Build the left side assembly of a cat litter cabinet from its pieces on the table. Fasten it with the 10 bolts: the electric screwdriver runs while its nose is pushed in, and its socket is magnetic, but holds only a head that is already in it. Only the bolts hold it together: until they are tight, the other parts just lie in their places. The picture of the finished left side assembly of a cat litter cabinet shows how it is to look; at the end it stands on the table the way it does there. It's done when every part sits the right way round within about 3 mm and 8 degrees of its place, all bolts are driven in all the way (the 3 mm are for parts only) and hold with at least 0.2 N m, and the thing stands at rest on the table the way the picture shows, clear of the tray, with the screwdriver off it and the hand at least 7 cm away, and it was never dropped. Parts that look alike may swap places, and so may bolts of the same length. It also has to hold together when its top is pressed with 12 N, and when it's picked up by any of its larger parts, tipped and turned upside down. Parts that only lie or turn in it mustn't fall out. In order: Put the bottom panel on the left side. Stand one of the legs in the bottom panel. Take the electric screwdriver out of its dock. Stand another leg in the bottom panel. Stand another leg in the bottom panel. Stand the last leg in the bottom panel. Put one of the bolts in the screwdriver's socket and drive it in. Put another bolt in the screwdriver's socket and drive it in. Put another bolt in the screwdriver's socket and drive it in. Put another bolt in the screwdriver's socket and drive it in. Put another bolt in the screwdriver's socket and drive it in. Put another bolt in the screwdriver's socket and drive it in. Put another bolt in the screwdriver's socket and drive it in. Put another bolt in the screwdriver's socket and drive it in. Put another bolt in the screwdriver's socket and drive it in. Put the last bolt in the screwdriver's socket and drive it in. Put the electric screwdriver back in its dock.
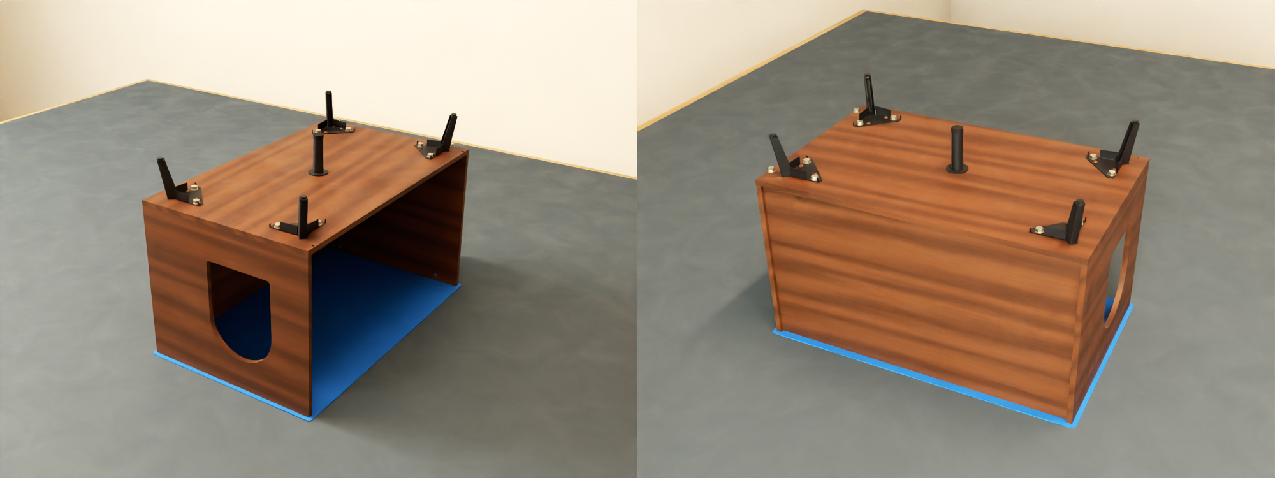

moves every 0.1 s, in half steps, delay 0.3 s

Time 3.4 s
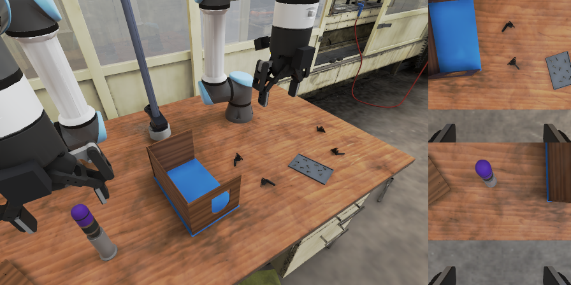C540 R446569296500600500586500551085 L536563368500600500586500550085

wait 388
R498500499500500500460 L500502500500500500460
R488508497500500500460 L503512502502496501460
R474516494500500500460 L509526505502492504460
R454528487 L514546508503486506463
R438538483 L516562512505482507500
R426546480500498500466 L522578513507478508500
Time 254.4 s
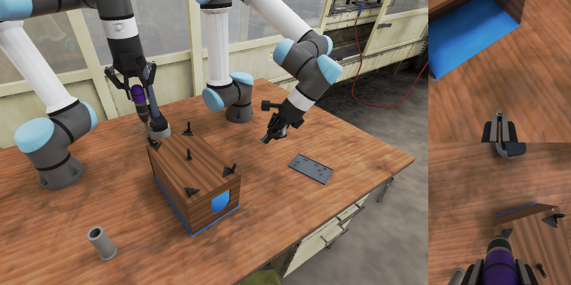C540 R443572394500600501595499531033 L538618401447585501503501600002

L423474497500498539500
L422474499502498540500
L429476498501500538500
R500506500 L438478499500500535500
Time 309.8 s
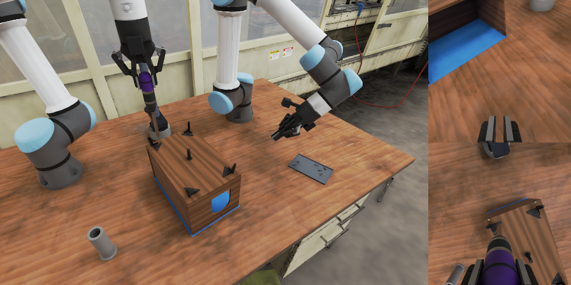C540 R451565394500600500597500525033 L557626411434575501512509599008

L563554500501528475500
L556558500500526477500
L544562500500522479500
L528554500501514487500
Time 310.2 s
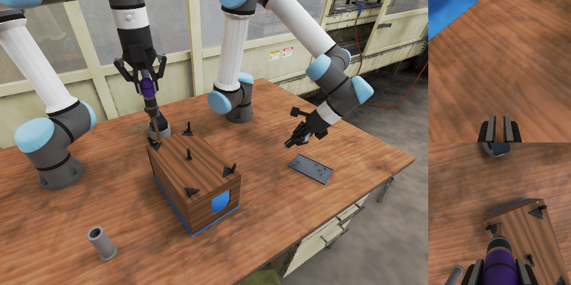C540 R450567394501600500597499525033 L571636411450586513533505594008

L513542498
L503526499
L500512500499500497500
hold
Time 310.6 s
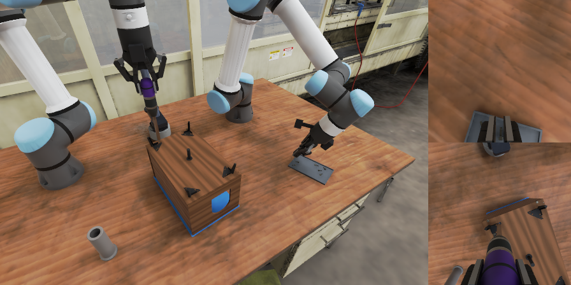C540 R451567394501600500597499525033 L579648411461590520546500589008

hold
hold
hold
hold
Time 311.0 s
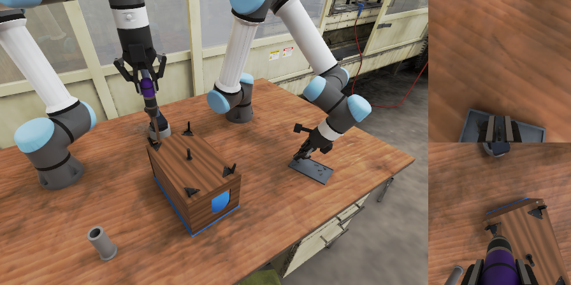C540 R451567394501600500597499525033 L579650411462591520546500589008

hold
hold
hold
hold
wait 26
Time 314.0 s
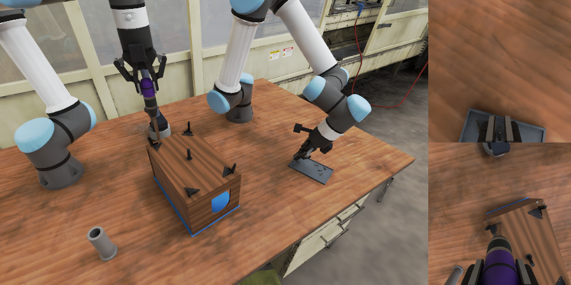C540 R451567394501600500597499525033 L579650411463591519546500589008

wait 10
R500504500 L500504500
R500508500 L500508500
R500508500 L501510498
R500504500 L501510498
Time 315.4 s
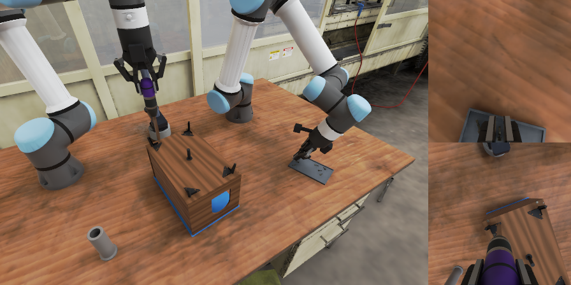C540 R451567394501600500597499525033 L579650411463591519546500589008

R502504501 L500510500
R502504501 L500508500
R500504500
R498502499
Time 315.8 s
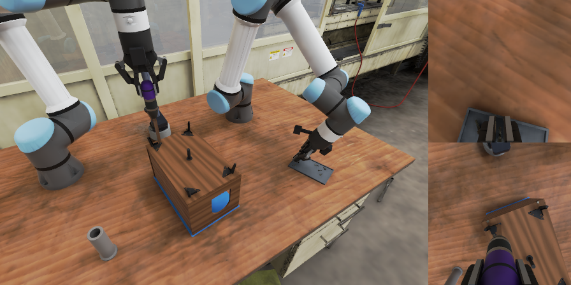C540 R451569394501600500597499525033 L580653411462591520546500589008

R500502500
R500502500
R500502500
hold
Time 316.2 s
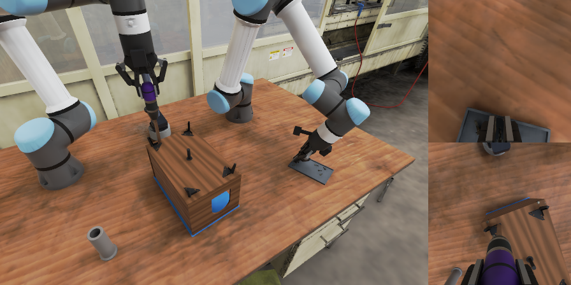C540 R451570394501600500597499525033 L580653411462591519546500589008

hold
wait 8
L500502500500500500495
R500502500
R500506500 L500504500
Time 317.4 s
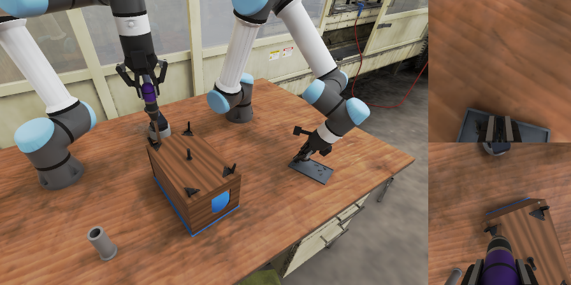C540 R451571394500600500597499525033 L580653411463591519546500589008

R500508500
R500508500 L500502500
R500508500
L500500500
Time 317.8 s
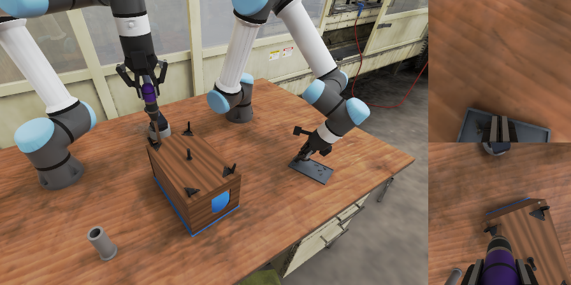C540 R451571394500600500597499525033 L580653411463591519546500589002

L499492502
L499482502
L500476500
L501476498
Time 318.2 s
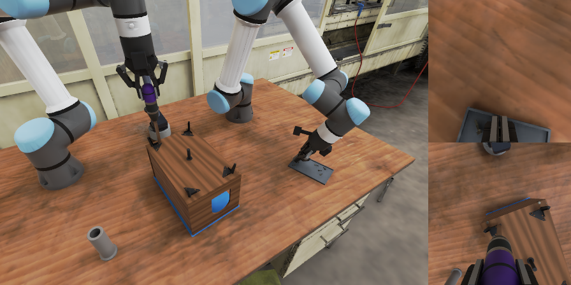C540 R451571394500600500597500525033 L579653411462591519546500589002

L501484498
hold
R500506500
hold
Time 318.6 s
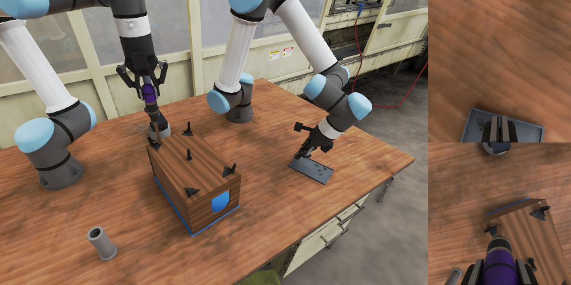C540 R451571394500600501597499525033 L580648411463591519546500589002

hold
hold
hold
hold
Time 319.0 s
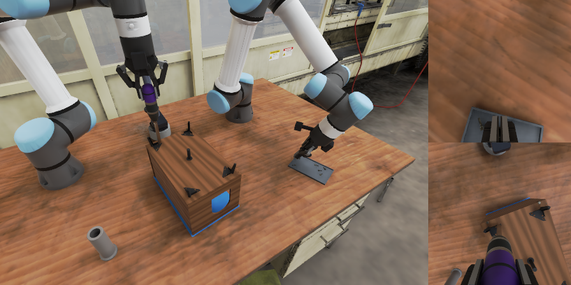C540 R451571394500600500597500525033 L580648411463591519546500589002

hold
hold
hold
L497488501498502499500
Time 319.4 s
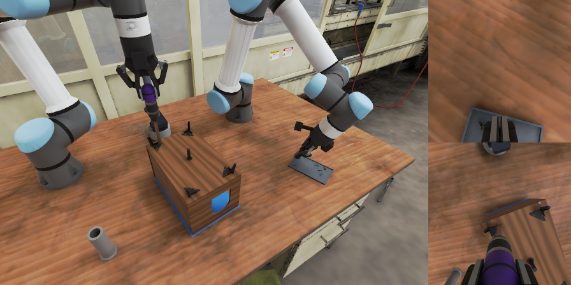C540 R451572394500600500597500525033 L580648411463591519546500589002

L496474500496504500500
L488462497491510499500
R500506500 L476460498486516501500
L467460497481522501500
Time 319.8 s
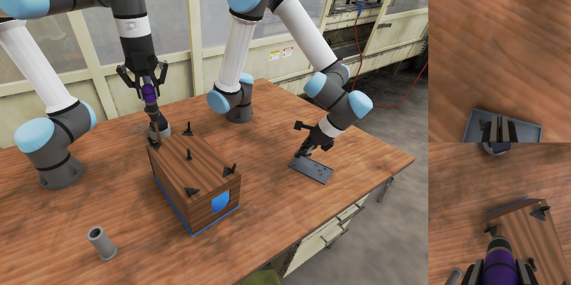C540 R451572394500600500597499525033 L579645411463591518547501588002

L461464496477526500500
R500506500 L459468495475526499500
L460470493475526499500
L460472493475526499500
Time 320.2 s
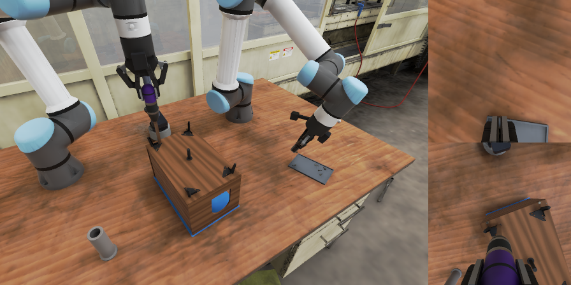C540 R451572394500600501597500525033 L572637410466593511560513579002

L459474495475526499500
L459476495475526499500
L457476494474526501500
L457476494474528501500
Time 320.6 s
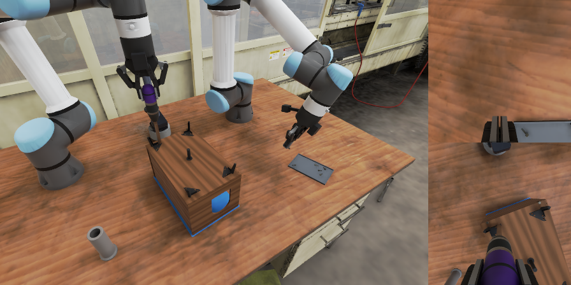C540 R451572394500600501597500525033 L564631409468595500575525562002

R500506500 L460478493475528499500
L460480493475526499500
L460480493474526501500
R500506500 L459482495474526501500
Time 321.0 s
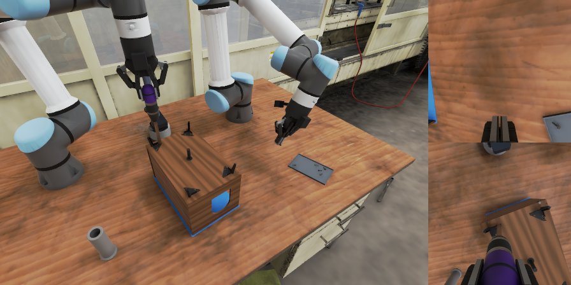C540 R451572394500600501597500525033 L554626407467594489585535539002

L459482495475526499500
L459482495477526500500
R500506500 L459482495477528500500
L459482495474528501500
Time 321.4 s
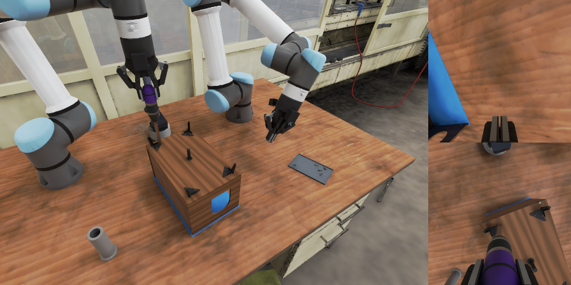C540 R451572394500600501597500525033 L545621406464591477591539514002

L459482495474526501500
L459482495474526501500
R499506502 L459482495475526499500
L459482495475526499500
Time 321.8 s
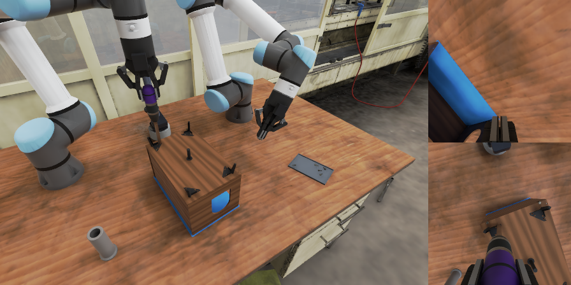C540 R451572394500600501597500525033 L536618405459586469591540487002

R500506500 L459482495474526501500
L459484495474528501500
L459484495475528499500
L458484496475526499500
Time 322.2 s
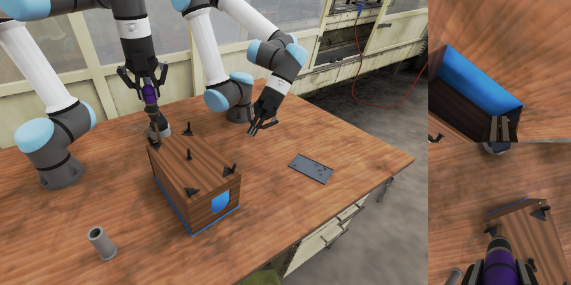C540 R451572394500600500597500525033 L527613404452579462586534462002

R498506499 L458484496474526501500
L459484495474528501500
R500506500 L459484495477528500500
L458484496475528499500
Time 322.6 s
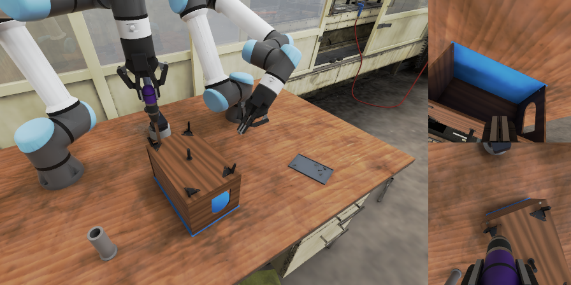C540 R451572394500600501597500525033 L518610403444572458576524440002

L459484495474526501500
L463486497477524500500
L467490497481522501500
L474492497486516501500
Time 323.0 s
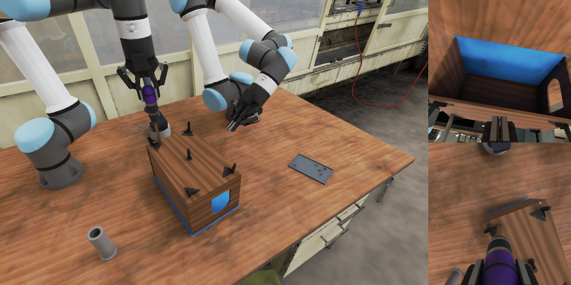C540 R451572394500600501597500525033 L509607402436564457562510422002

L482494499488512500500
L491496499493506500500
hold
hold
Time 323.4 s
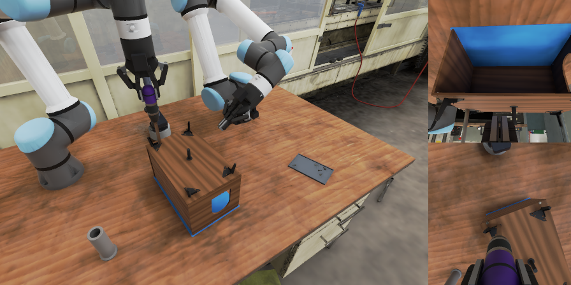C540 R451572394500600501597500525033 L503605401431559459551500414002

L500500500
R500498500
R500488500
R500476500
R500458500
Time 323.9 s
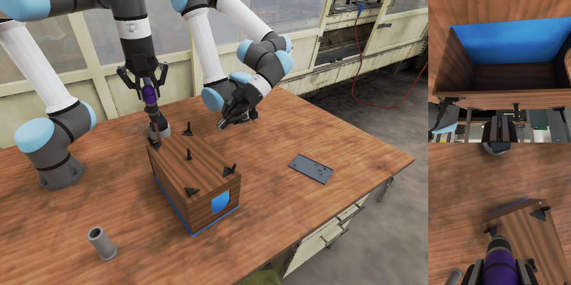C540 R451572394500600501597500525033 L503604401430558459551500414002

R500452500
R500456500
R500462500
R500470500
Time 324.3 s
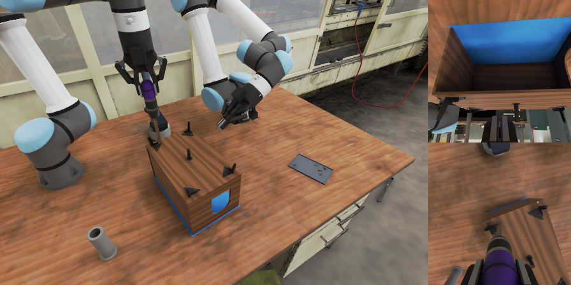C540 R451566394501600500597499525033 L503604401430558459551500414002

R500484500
R500494500
hold
hold
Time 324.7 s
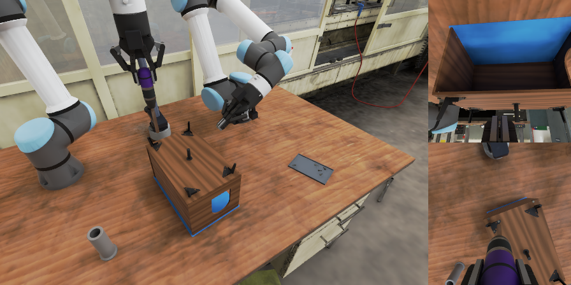C540 R451559394501600500597499525033 L503604401430558459551500414002

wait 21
R504488500
R511474502500498500500
R527462504500490500500
R550456506500480500500
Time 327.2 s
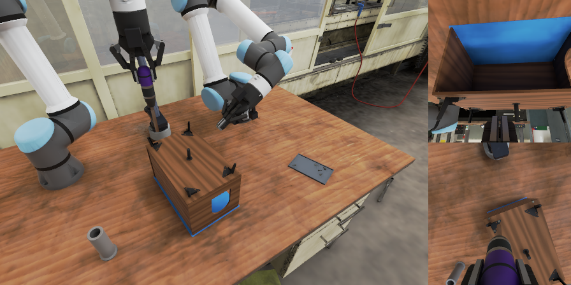C540 R451558394501600500597499525033 L503604401430558459551500414002

R572458507500472500500
R587464509500468500500
R596470510502466501500
R598476511502464501500
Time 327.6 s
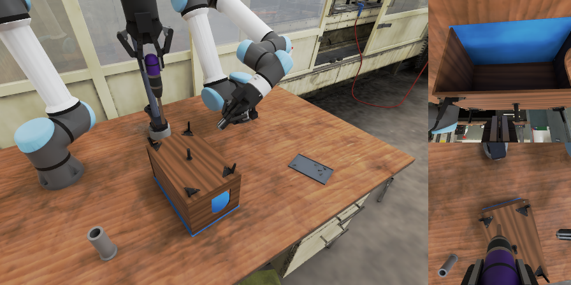C540 R461549395501600500593499538033 L503604401430558459551500414002

R598484511501464498500
R595490512501464498500
R588502512501466498500
R576514509501472498500
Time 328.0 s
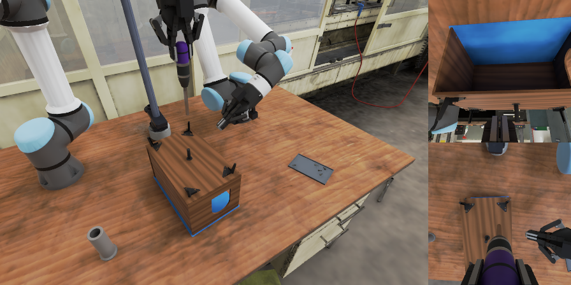C540 R482544397500600500579500561033 L503604401430558459551500414002

R553522505501480498500
R529526503500490500500
R511518502
hold
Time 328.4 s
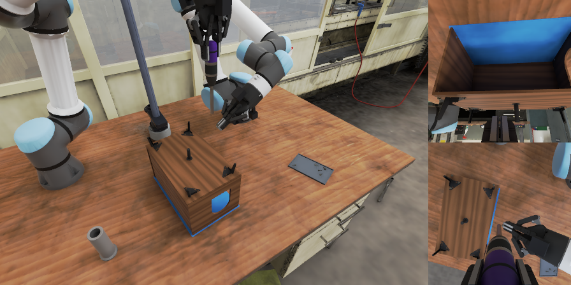C540 R498547399500600501564499577033 L503604401430558459551500414002

hold
hold
hold
hold
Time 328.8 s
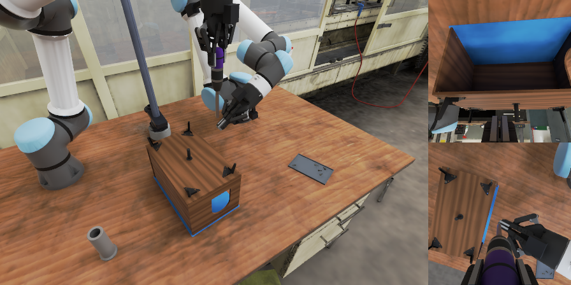C540 R500549399500600501563499577033 L503604401430558458551500414002

R500498500500498500500
hold
hold
hold
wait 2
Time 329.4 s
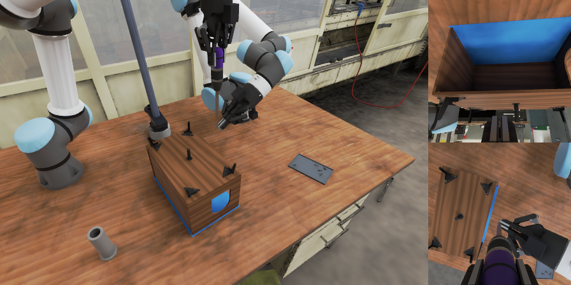C540 R500549399500600501563499578033 L503604401430558459551500414002

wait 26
R500500500500502500500
R500502500500506500500
R500506500500512500500
R500508500500518500500
R500512500500522500500
R499516502500524500500
R499518502500526500500
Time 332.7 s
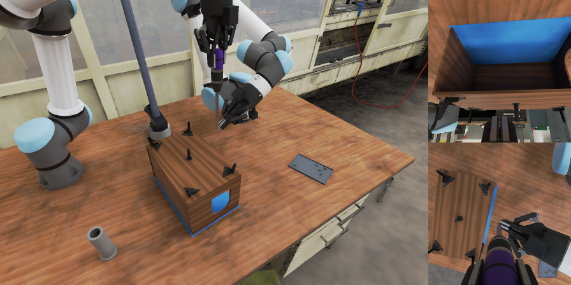C540 R500551399500600501569499572033 L503604401430558459551500414002

R500514500500524500500
R500512500500518500500
R500508500500512500500 L500498500
R500504500498508499500
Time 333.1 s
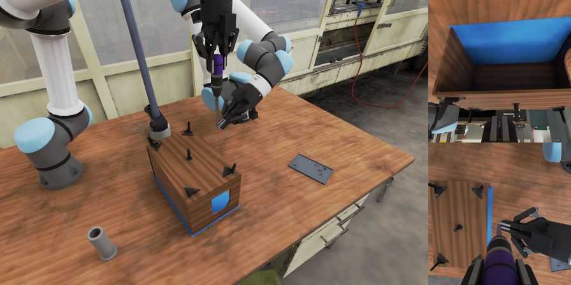C540 R500554400500600501582499558033 L503604401430558459551500414002

R500504500
R500502500501498498500
R501500498500490500500 L500500500
R500500500500494500500
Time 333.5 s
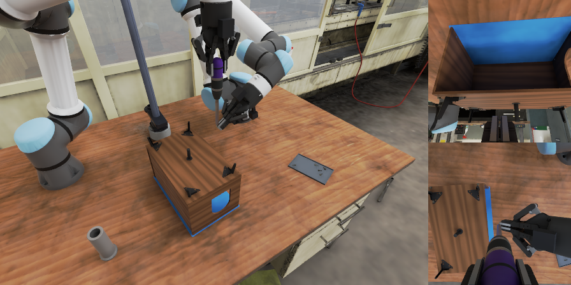C540 R500556400501600500585499552033 L503604401430558459551500414002

R500500500500514500500
R500500500500520500500
R500502500500504500500
R500502500500490500500
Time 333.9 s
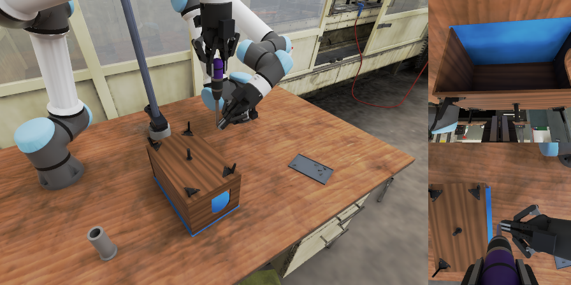C540 R500556400501600500586499552033 L503604401430558459551500414002

hold
hold
R500500500
hold
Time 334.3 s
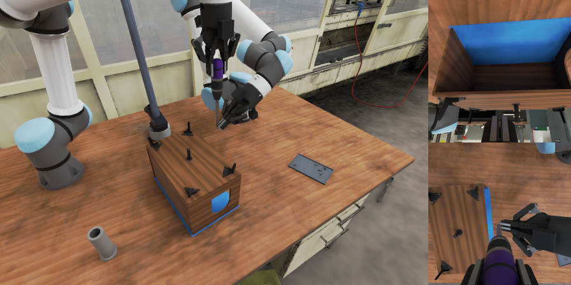C540 R500556399501600500585499552033 L503605401430558459551500414002

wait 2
R500498500
R500496500
hold
R502500501
R500500500500508500500
R500500500500520500500
R500500500500530500500
